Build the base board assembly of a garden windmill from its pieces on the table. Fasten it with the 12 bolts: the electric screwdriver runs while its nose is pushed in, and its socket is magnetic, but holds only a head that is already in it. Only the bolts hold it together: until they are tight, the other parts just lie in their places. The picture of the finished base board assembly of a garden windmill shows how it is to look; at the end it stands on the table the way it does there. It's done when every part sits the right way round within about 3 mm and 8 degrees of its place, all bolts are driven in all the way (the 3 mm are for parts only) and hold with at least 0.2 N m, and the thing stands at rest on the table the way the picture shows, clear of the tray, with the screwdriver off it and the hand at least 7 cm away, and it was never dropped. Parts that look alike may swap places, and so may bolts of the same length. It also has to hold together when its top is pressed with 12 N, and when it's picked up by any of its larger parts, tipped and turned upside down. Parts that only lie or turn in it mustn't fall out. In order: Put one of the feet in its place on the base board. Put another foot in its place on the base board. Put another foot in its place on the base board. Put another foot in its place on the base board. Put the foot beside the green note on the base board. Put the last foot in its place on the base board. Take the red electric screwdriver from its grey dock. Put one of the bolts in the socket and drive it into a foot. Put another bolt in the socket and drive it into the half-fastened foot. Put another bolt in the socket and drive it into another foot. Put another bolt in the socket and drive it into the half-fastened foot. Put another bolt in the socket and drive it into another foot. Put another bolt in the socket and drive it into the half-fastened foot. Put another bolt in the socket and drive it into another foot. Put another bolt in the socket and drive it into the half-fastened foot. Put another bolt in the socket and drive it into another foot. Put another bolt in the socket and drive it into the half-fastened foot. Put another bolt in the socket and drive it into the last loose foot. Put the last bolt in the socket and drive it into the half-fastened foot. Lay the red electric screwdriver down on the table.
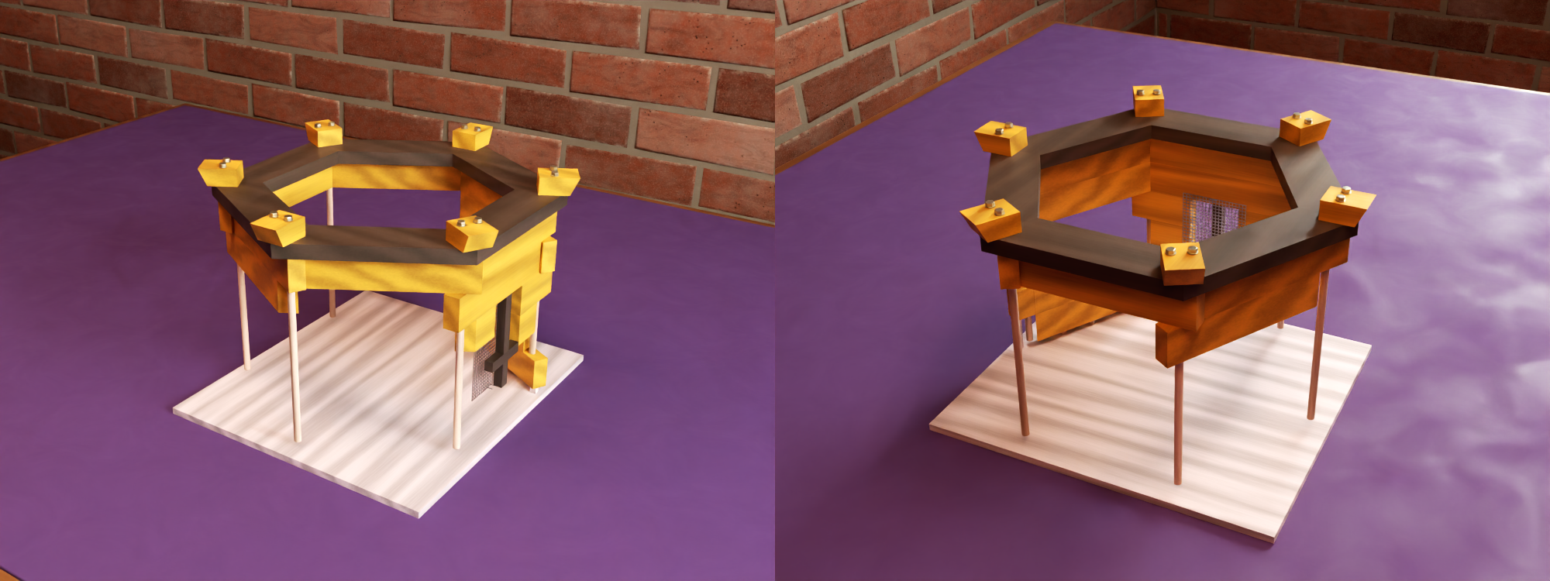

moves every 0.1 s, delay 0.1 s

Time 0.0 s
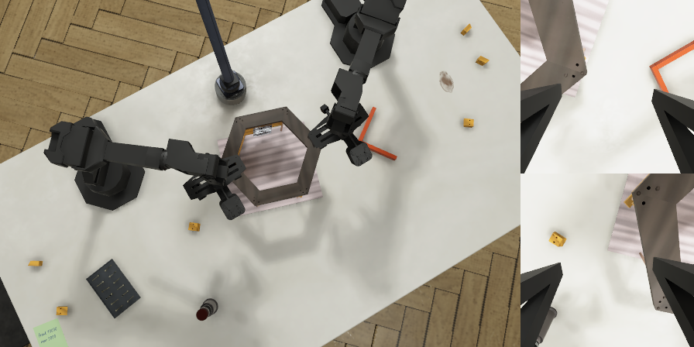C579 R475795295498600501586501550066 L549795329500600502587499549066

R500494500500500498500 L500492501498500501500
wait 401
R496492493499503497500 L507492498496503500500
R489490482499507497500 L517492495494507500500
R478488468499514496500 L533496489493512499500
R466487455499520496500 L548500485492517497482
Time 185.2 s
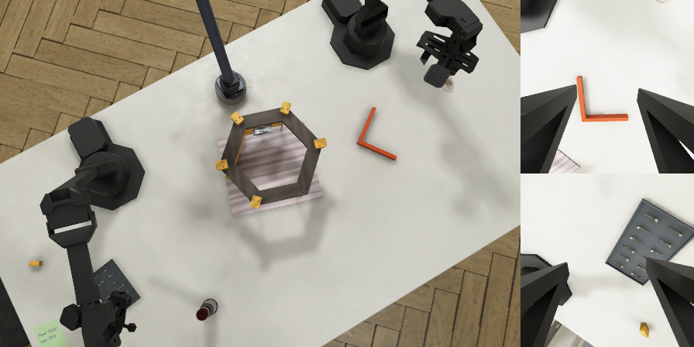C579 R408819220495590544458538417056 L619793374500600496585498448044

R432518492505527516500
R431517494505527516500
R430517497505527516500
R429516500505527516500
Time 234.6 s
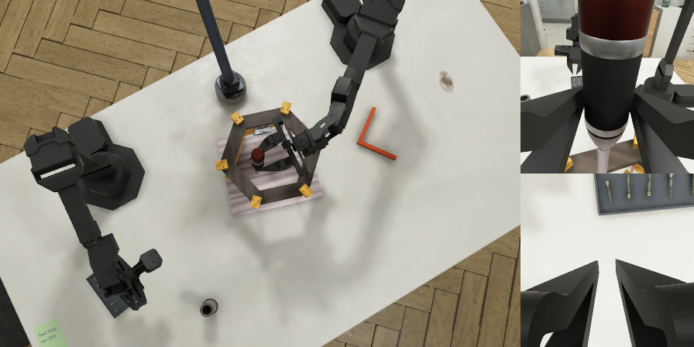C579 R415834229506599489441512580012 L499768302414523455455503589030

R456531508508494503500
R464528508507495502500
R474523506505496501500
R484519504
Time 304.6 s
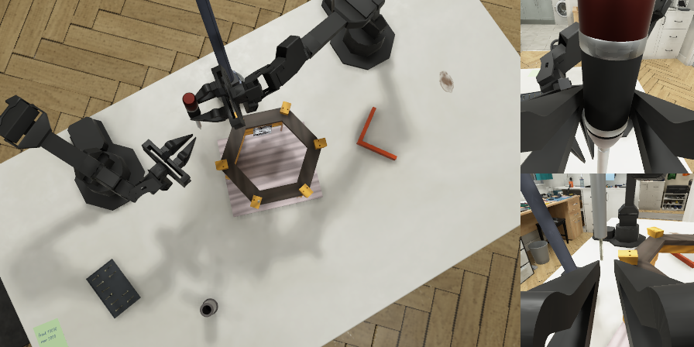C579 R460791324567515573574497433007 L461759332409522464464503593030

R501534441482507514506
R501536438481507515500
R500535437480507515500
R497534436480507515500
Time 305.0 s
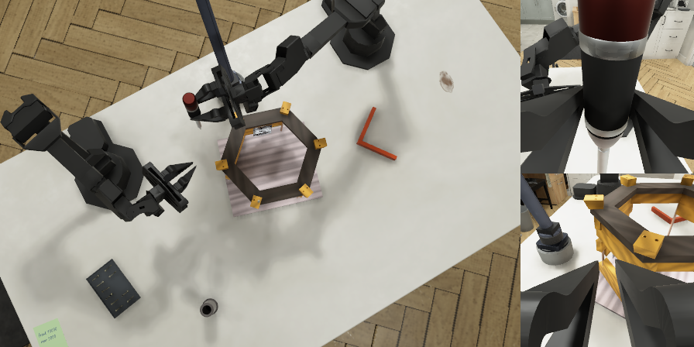C579 R459802306568539563569496428012 L461759332409522464464503593030

R492534436481506516500
R487533436482506516500
R482531437482506516500
R478528436483505515500
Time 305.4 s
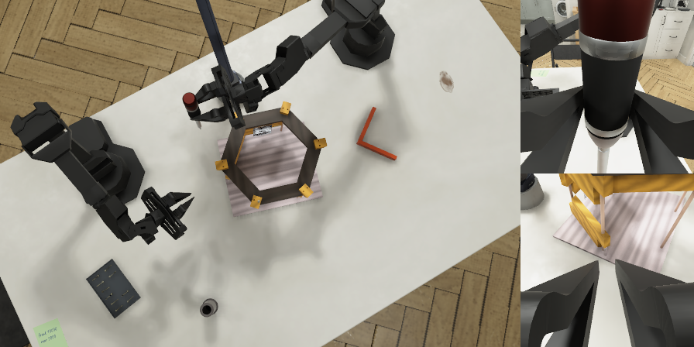C579 R456815287562562549565495424012 L461759332409522464464503593030

R475526435483505515500
R472525435484504516500 L507467504
R469525436485504516500 L506466495497499503500
R467523439485503516500 L511465480497495503500
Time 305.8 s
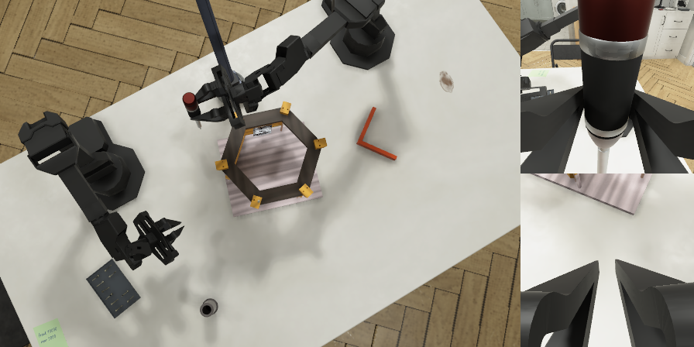C579 R447825268551579534562494422012 L461758332409522465464503593030

R464521440486503516500 L520474460498491502500
R462519441486503516500 L530484444498486501500
R459519442486502516500 L539487435498484502500
R455518442487502516500 L543489433497483503500
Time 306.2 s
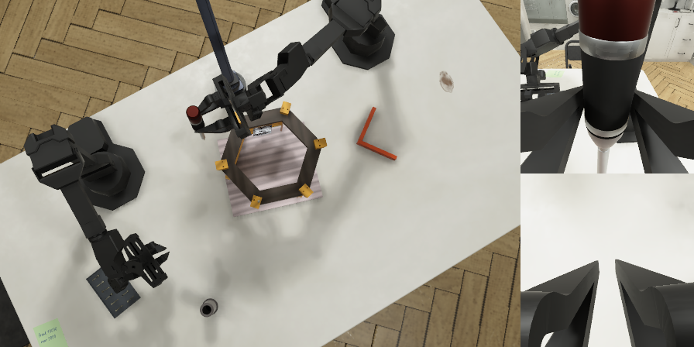C579 R435833250535591522561495421012 L465754320413522457456502590030

R452517443487502516500 L543492436497483503500
R449516444488501516500 L544493441497484503500
R448515446488501515500 L546493446497485503500
R451514451490500514500 L547489455496486503500
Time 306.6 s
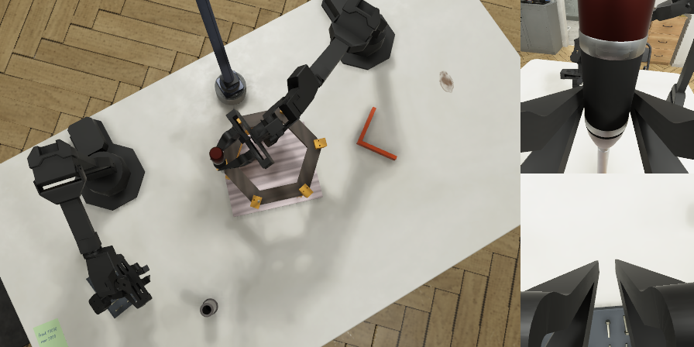C579 R420840234518598510560497420012 L479758299422523442440501580030

R456514458491500512500 L547484467495488503500
R465512467493499510500 L540482480494491504500
R474510475494499507500 L531488492495494503500
R483509484 L522485501
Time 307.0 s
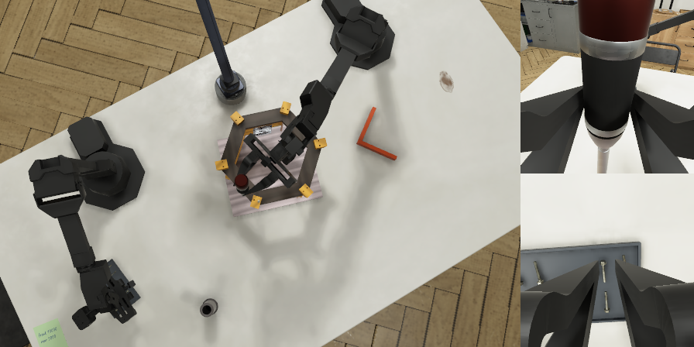C579 R406846223505600504561500420012 L492763286430523432431502572030

R489509492497500503500 L516475508495498504500
R493508497 L512470509
R495508500 L511469509
R496507500500500501500 L511469508
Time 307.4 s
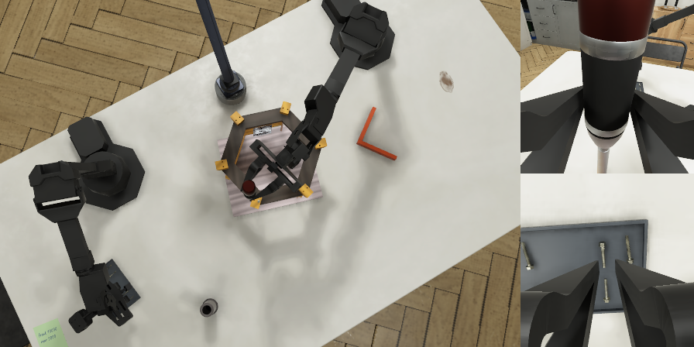C579 R403849221501600501561500421012 L495767285431524431430502571030

R497506499 L511468508
R498505499 L510467508
hold
hold
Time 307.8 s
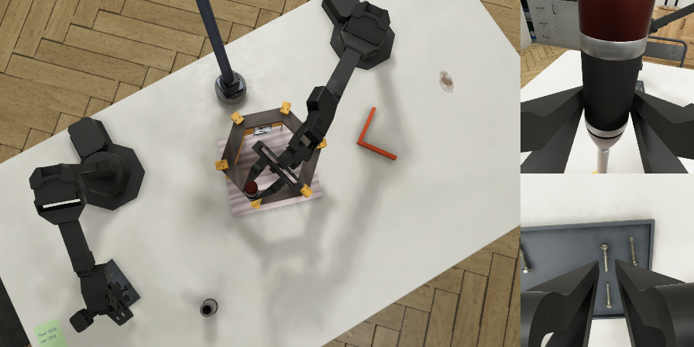C579 R402852221501600502561501421012 L496769284431524431430502571030

L507463509
L507463509494499504500
hold
hold
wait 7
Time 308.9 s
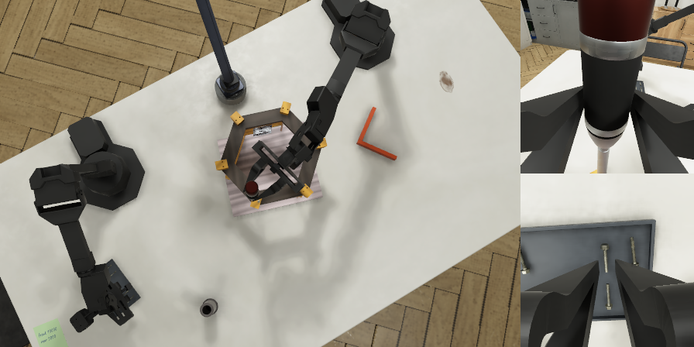C579 R402852221501600502561501421012 L496769284431523431429502571030

hold
hold
hold
hold
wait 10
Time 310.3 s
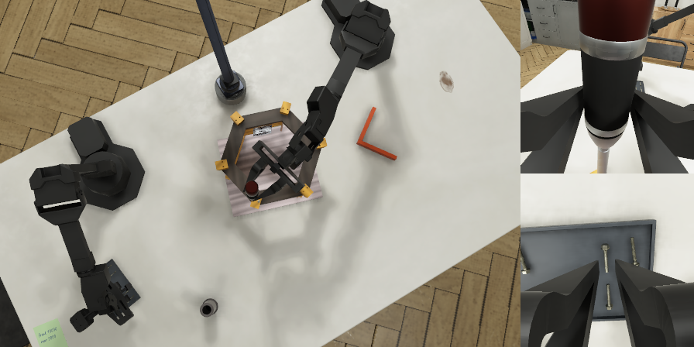C579 R402852221501600502561501421012 L496769284431523431429502571030

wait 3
R498499499
R498502499 L507464509
R497504499 L508464508
R496506498 L508465509
R496506498 L509465509
R497506498 L509466509
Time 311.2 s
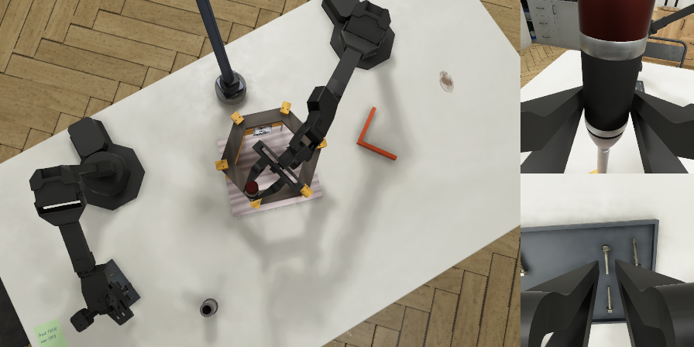C579 R402853221501600502561501421012 L496769285431523431430502571030

R498506499
R499506499 L509465508
R500505499 L509465508
R500505499 L509466508
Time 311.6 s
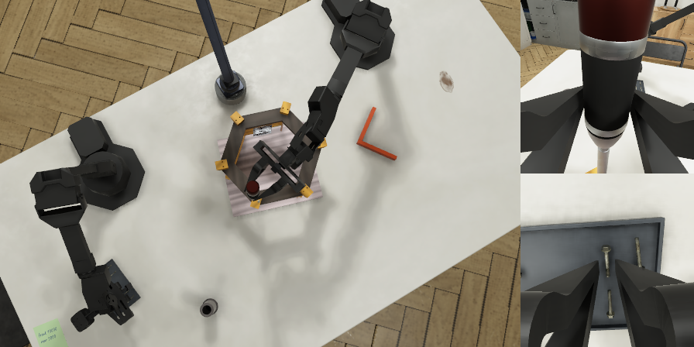C579 R401856221501600502561501421012 L497770285431523431430502571030

R500504499 L508467508
R500503499 L507468508
L506468508
L506470508
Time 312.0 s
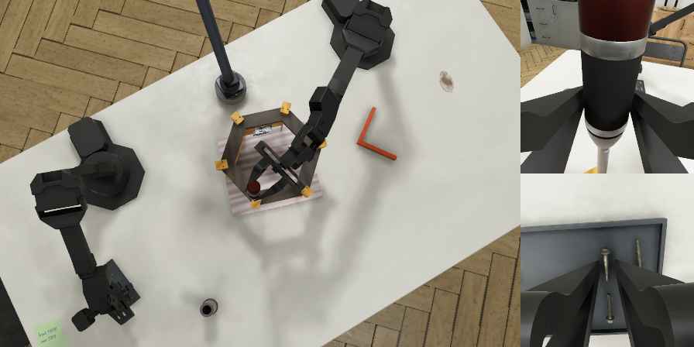C579 R401857221501600502561501421011 L498771285431523431429502571030

hold
hold
hold
hold
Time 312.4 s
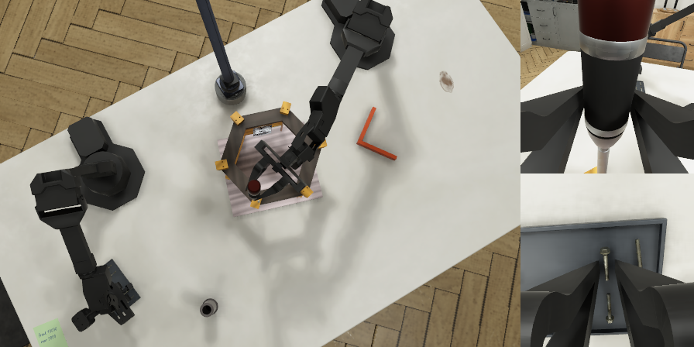C579 R401857221501600502561501421011 L498771285431522431429502571030

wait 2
R500502499499500500497 L505471506
R500501500 L501475504497500502500
L498478502498500501500
L496475502
L494476502
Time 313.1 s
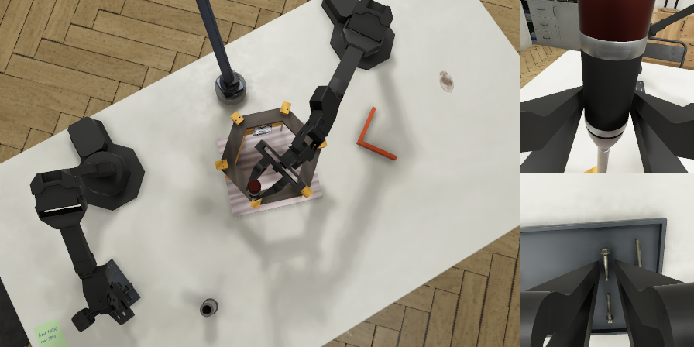C579 R401857221501600502561501421011 L498770285431523431429501571030

L493476503
R499501501500500500497 L494476503
L496479504497500502500
R500498500500500500497 L499481504
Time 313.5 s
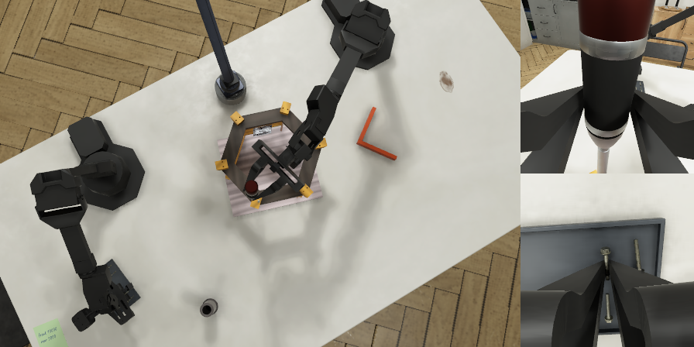C579 R401857221501600501561500421002 L496768285432524431429502571030

R500488496498500499500 L503474506496500503500
R500477493497499499500 L507467508494500504500
R500469493496499499505 L508466508
R501463491 L510467508
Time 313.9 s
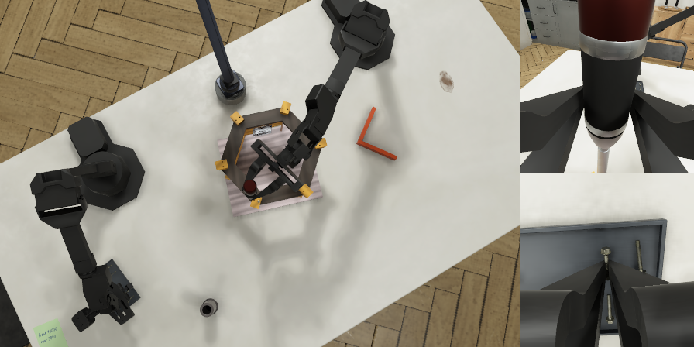C579 R401856221501600502561501421002 L495768285431524431430502571030

R501466492 L510465508
R501473493 L509464508
hold
R501484493496500499500
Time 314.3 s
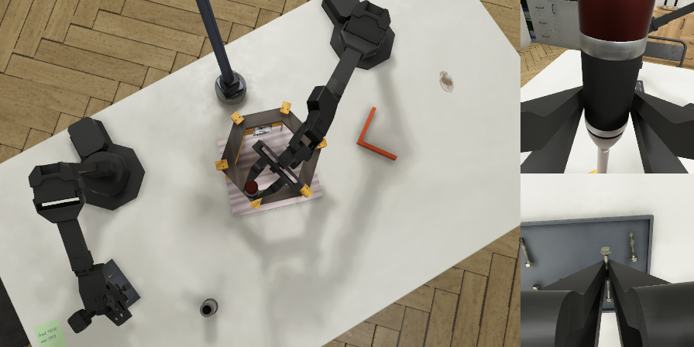C579 R401850221501600501562500421002 L496769285431524431430502571030

hold
R501486493
hold
hold
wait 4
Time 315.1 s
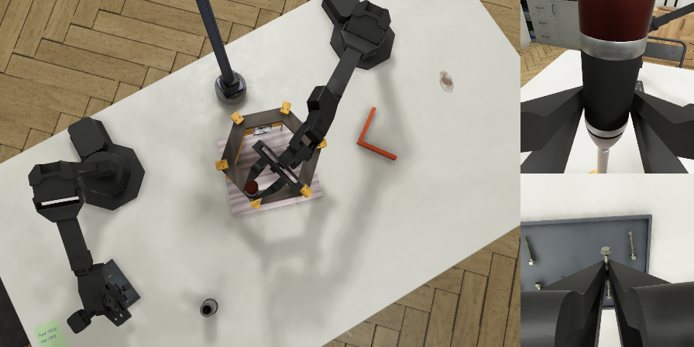C579 R401849221501600501562500421002 L496769285431524431430501571030

hold
hold
hold
hold
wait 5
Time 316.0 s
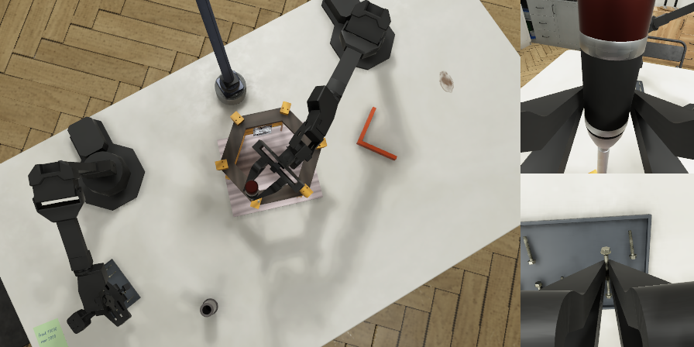C579 R401849221501600501562500421002 L496769285431524431430501571030

hold
hold
hold
hold
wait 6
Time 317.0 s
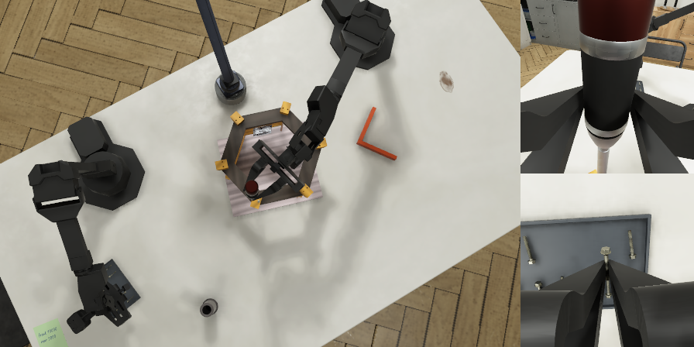C579 R401849221501600501562500421002 L496769285431524431430501571030

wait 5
L507465508
L507466508
L508467508
L509467507
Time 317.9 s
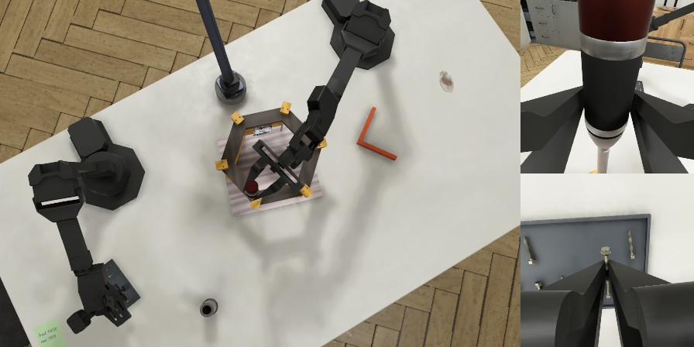C579 R401849221501600501562500421002 L496769285431523431430502571030

L510467508
hold
L509465508494498504500
L508465508
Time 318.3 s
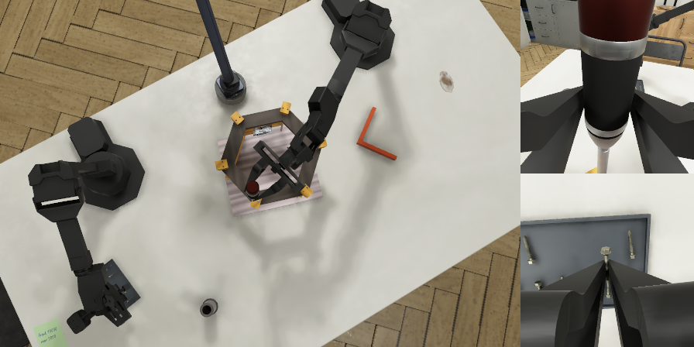C579 R401849221501600501562500421002 L497770285431524432430502571030

L507466508
L506467508
L506467508
L505468508
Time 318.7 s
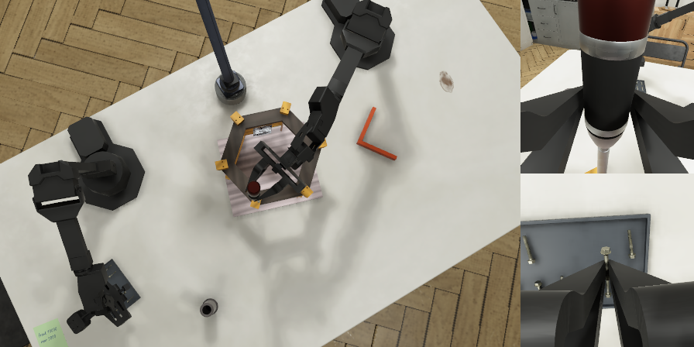C579 R401849221501600501562500421002 L498771284432523431429502570030

L506470508
L506471508
hold
hold
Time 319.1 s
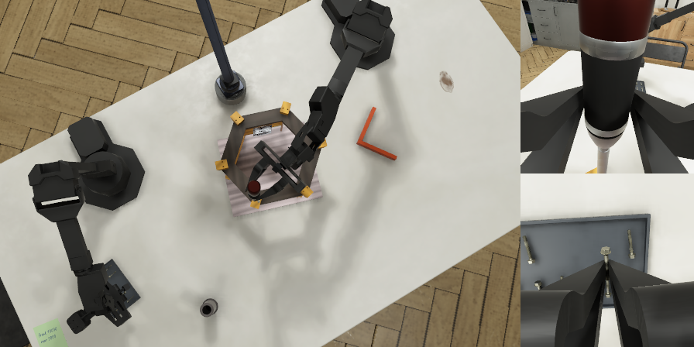C579 R401848221501600501562500421002 L498771285432522431429502570030

hold
hold
hold
L503473505497500502500
L499476502498500502500
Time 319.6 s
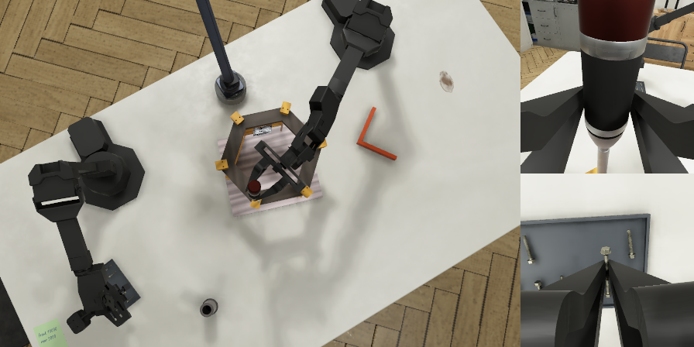C579 R401848221501600501562500421002 L498771285432522430429502570030

L496476501498501501500
L494476500
L493477502
L492475504
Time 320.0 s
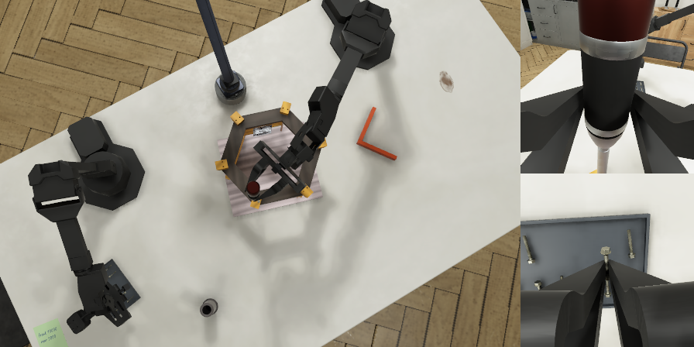C579 R401848221501600501562500421002 L497769284432524431429501571030

L493476505
L495482505497500502500
L500480506
L505471507495499503500
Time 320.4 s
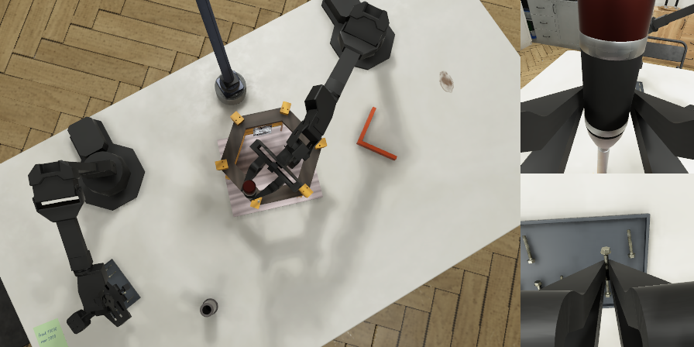C579 R401848221501600501562500421002 L495768285431524431430502571030

L510467508494499504500
L512467508
L513465508
hold
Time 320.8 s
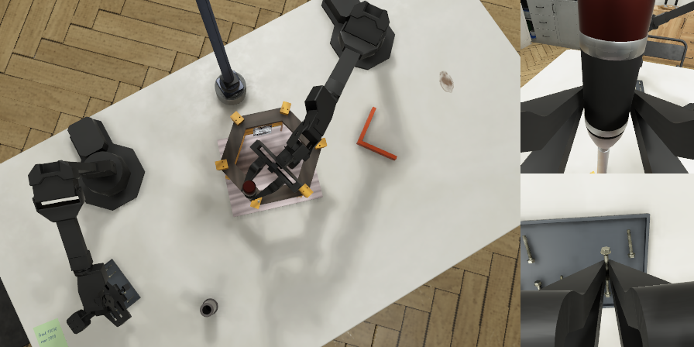C579 R401848221501600501562500421002 L495769285431524431430502571030

L509464508
hold
hold
hold
hold
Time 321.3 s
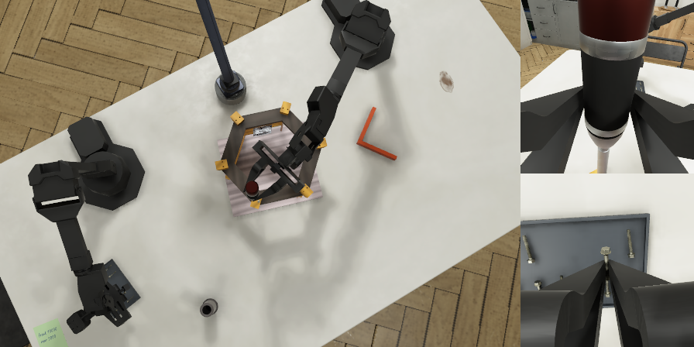C579 R401848221501600501562500421002 L497769284431524431429501571030

hold
hold
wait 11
L506464509
L507465509
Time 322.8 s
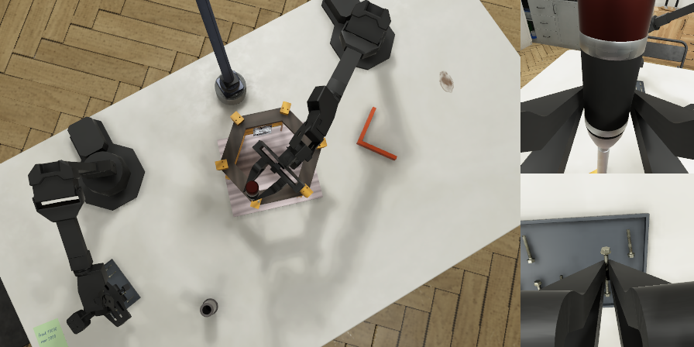C579 R401848221501600501562500421002 L497769284431524431429501571030

L507466509
L508466509
hold
L509465509
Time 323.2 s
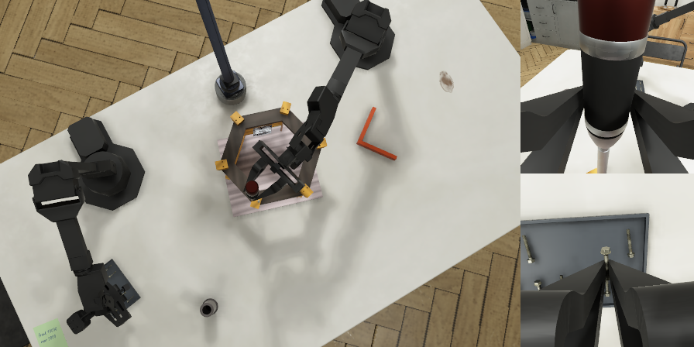C579 R401848221501600501562500421002 L497770285431524431430502571030

hold
L508465509
hold
L507466508
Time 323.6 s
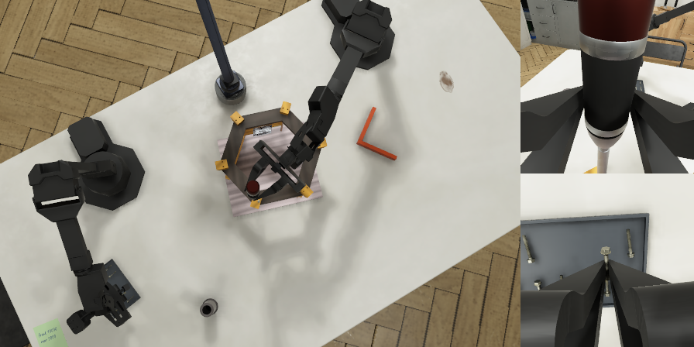C579 R401848220501600501562500421002 L497770285431523431429502571030

L507467508
L507468507
L507469507
L507470507
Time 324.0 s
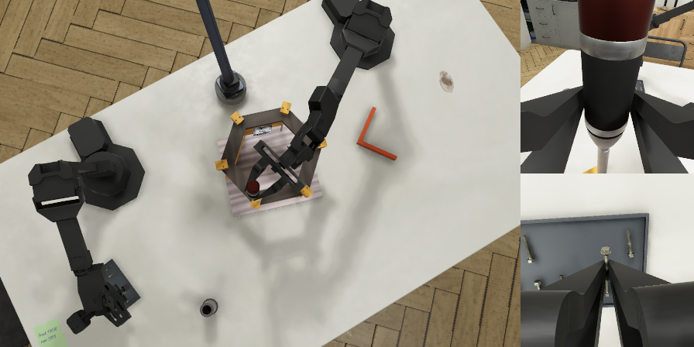C579 R401848220501600501562500421002 L497771285431523431430502571030

hold
hold
hold
hold
hold
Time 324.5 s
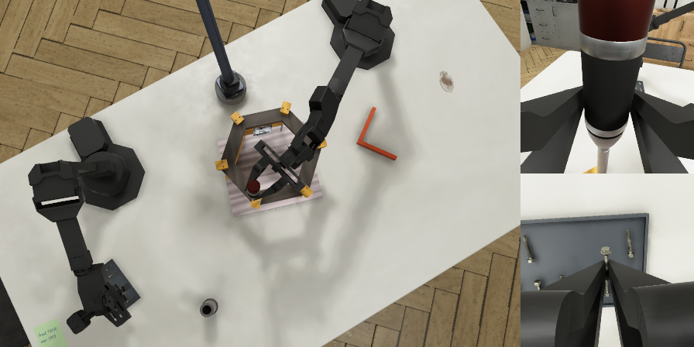C579 R401848220501600501562500421002 L497771285431522431429502571030

L506471506
L504473504496499502500
L501477501497499501500
L498476501498500501500
L495475502
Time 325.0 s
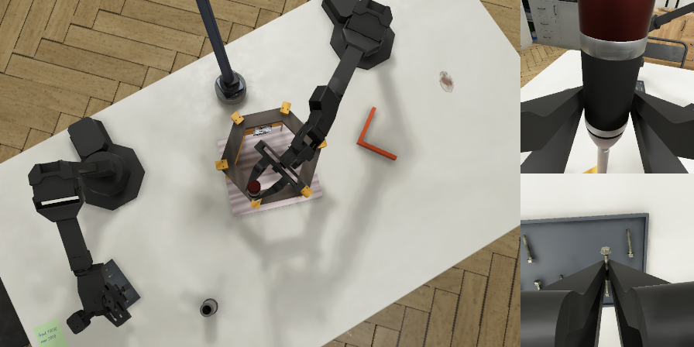C579 R401848220501600501562500421002 L498770285432523431429501570030

L493477502
L492476503
L494479503
L497483503
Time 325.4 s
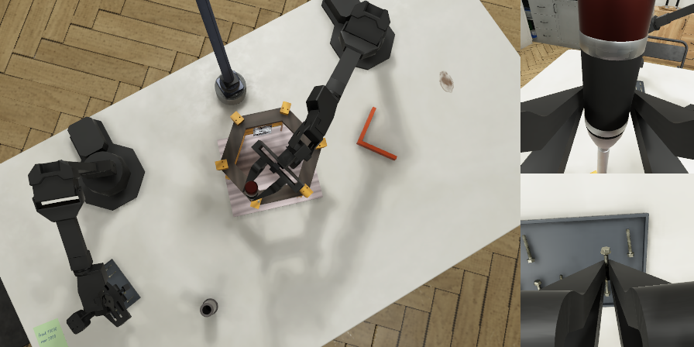C579 R401848220501600501562500421002 L496768284432524431429501571030

L501478505496500502500
L506468507494499503500
L509465508494499504500
L510466508
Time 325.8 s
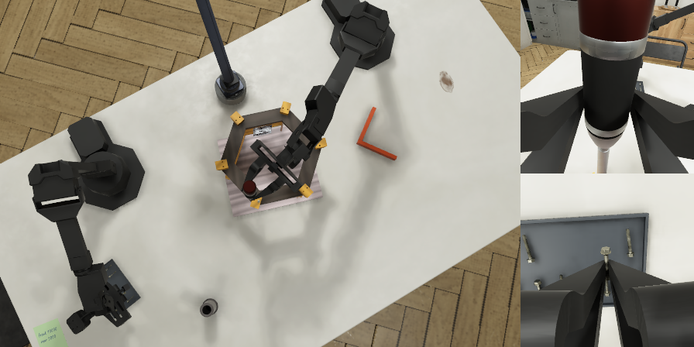C579 R401848220501600501562500421002 L495768285432524431429502571030

hold
hold
hold
L507463509
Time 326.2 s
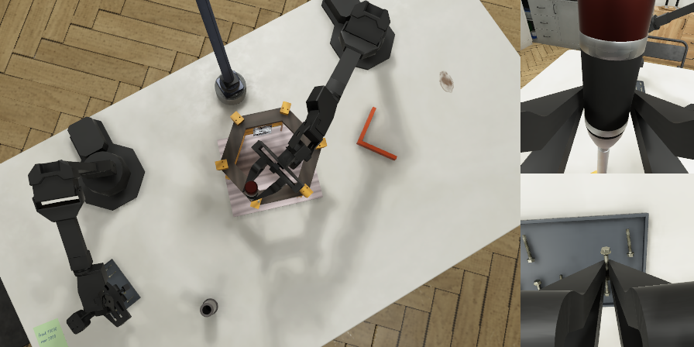C579 R401848220501600501562500421002 L496769284432524431429502571030

hold
hold
hold
hold
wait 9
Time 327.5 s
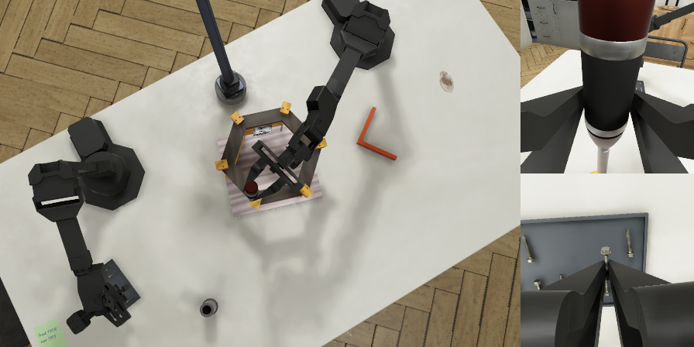C579 R401848220501600501562500421002 L496769285432524431429502571030

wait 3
L507464509
L508465509
L509466509
hold
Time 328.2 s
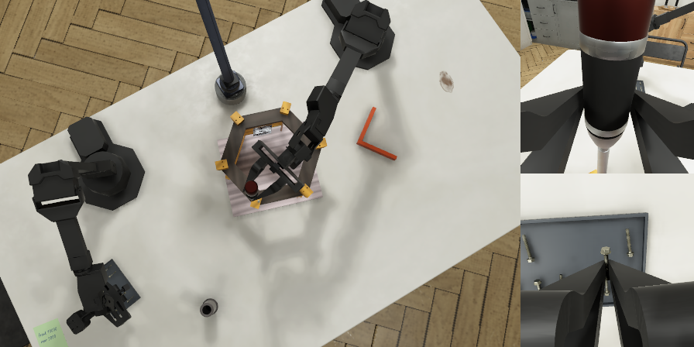C579 R401848220501600500562500421002 L496769285431524431429502571030

L510465508
L509465508
L509465508
L508466509
